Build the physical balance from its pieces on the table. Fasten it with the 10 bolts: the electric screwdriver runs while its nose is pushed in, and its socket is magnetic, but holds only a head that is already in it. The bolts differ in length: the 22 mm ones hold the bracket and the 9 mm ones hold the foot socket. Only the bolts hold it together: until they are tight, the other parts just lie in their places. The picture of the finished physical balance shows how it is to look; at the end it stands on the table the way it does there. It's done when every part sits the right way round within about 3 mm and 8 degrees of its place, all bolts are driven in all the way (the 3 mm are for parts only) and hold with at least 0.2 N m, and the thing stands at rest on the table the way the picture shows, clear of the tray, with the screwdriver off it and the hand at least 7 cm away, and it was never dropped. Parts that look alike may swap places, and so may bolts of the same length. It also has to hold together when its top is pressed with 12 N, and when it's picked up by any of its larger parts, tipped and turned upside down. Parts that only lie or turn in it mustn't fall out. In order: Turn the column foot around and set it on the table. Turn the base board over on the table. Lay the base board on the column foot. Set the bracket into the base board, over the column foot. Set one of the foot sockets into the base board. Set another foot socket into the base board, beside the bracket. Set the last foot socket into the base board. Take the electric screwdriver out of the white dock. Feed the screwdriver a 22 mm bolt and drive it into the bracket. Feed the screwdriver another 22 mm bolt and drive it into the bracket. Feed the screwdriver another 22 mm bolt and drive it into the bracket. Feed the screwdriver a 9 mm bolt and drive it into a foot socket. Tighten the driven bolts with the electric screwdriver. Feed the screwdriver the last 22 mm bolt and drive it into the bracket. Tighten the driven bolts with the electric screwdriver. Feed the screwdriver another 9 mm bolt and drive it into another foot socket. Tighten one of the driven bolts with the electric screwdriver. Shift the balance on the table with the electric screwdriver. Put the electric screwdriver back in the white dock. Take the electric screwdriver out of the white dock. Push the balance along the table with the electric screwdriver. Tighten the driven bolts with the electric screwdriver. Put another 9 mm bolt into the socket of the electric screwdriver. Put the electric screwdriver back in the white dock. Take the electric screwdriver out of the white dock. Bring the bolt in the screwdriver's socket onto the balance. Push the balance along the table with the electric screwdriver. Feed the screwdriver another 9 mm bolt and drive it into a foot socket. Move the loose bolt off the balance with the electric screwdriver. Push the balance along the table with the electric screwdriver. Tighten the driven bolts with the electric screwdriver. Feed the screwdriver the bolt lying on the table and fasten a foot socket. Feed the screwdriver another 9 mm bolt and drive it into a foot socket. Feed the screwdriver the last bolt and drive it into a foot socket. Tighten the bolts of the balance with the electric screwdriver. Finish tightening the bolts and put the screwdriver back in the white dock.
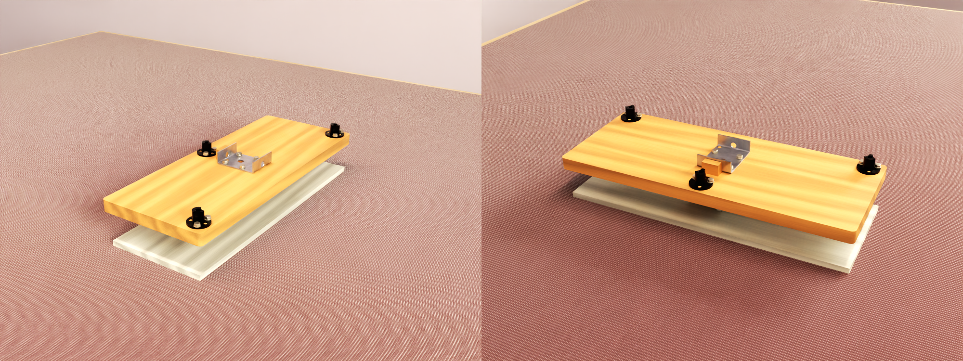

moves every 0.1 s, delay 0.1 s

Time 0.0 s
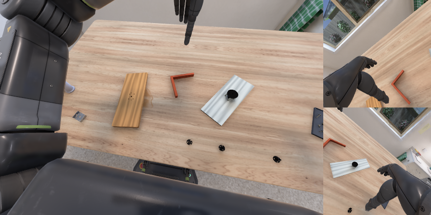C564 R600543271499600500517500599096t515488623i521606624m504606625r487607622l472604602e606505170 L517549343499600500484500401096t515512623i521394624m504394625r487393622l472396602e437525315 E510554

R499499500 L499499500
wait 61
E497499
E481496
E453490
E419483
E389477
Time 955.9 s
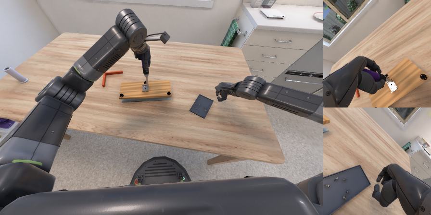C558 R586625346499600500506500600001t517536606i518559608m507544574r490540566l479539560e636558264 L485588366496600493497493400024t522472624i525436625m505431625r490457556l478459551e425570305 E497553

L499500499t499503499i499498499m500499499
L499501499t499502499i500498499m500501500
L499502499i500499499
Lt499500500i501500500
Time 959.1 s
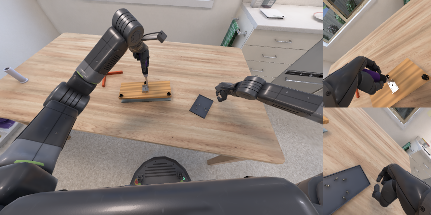C558 R586625346499600500506500600001t517536606i518559608m507544574r490540566l479539560e636558264 L483588367500600493496493400022t516474624i524438625m506435625r490460560l479460553e425576302 E497553

L484501498500500489500
L484502498500500489500r500499498l500499499
L484502498501500489500r500499498
L483503497501500489500
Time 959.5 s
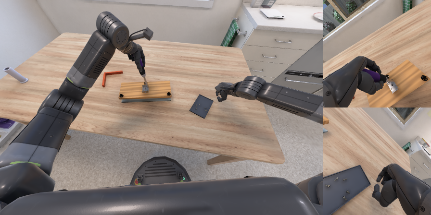C558 R583622350499600500506500600001t517536606i518559608m507544574r490540566l479539560e634555269 L476585370514599493495494400022t516474624i524438625m506435625r490459558l479459552e417576303 E497553

L483504497500500489500
L483505498500500489500r500499499
L484504498500500490500
L486502498500500492500
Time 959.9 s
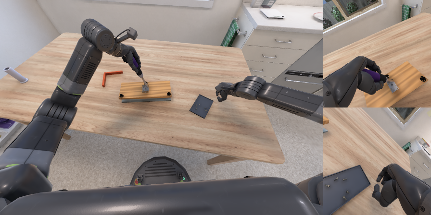C558 R583622350499600500506500600001t517536606i518559608m507544574r490540566l479539560e634554269 L470586369528596494494496400022t516474624i524438625m506435625r490458557l478458551e411581297 E497553

L491499498500500495500r500499499
L494494499
L496487499t499478492
L497482499r500499499
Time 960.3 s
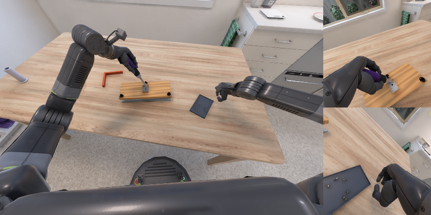C558 R584622350499600500506500600001t517536606i518559608m507544574r490540566l479539560e635554269 L467586369536593494494496400022t515474624i524438625m506435625r490458557l478458551e408583294 E497553

L498481499
L498484500t500477493
hold
hold
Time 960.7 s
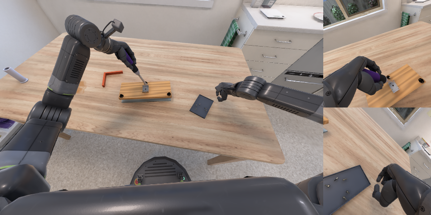C558 R584622350499600500506500600001t517536606i518559608m507544574r490540566l479539560e635554269 L466581369536593494494496400022t515474624i524439625m506435625r490457557l478458551e408581296 E497553

L499498499i498509497
hold
hold
hold
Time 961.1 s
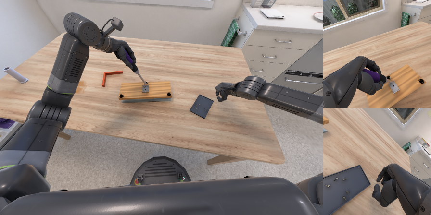C558 R584622350499600500506500600001t517536606i518559608m507544574r490540566l479539560e635554268 L466580369536593494494496400022t515474624i524439625m506435625r490457557l478458551e408580296 E497553

hold
hold
hold
hold
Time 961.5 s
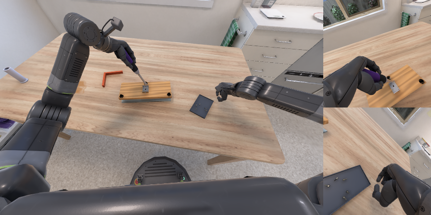C558 R584622350499600500506500600001t517536606i518559608m507544574r490540566l479539560e635554268 L466580369536593494494496400022t515474624i524438625m506435625r490457557l478458551e408580296 E497553

Li498510496
hold
hold
hold
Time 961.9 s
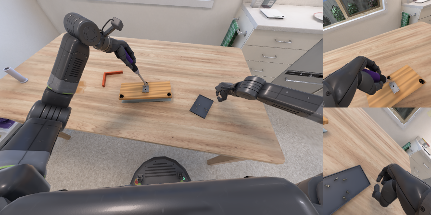C558 R584622350499600500506500600001t517536606i518559608m507544574r490540566l479539560e635554269 L466580369536593494494496400022t514474624i523439625m506435625r490457557l478458551e408580296 E497553

hold
hold
hold
hold
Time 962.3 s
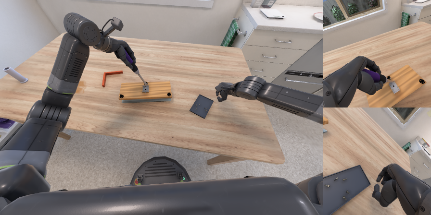C558 R584622350499600500506500600001t517536606i518559608m507544574r490540566l479539560e635554268 L466580369536593494494496400022t514474624i523438625m506435625r490457557l478458551e408580296 E497553

hold
hold
hold
hold
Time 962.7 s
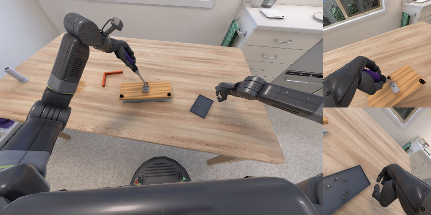C558 R584622350499600500506500600001t517536606i518559608m507544574r490540566l479539560e635554268 L466580369536593494494496400022t514474624i523438625m506435625r490457557l478458551e408580296 E497553

hold
hold
hold
hold
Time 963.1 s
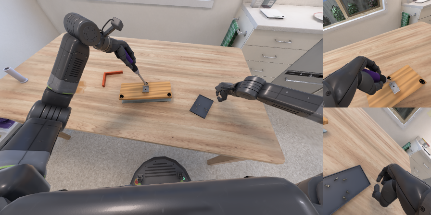C558 R584622350499600500506500600001t517536606i518559608m507544574r490540566l479539560e635554268 L466580369536593494494496400022t514474624i523439625m506435625r490457557l478458551e408580296 E497553

hold
hold
hold
hold
